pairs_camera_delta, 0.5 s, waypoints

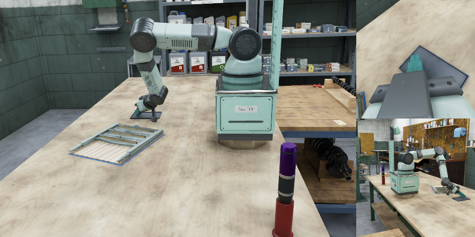R -203 -32 1630, -52 34 78, 75 -25 61, 0. Camera 1284, -5 -94 -33

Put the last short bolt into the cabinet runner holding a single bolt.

position x=-1 y=-1 z=+2 grip=+11
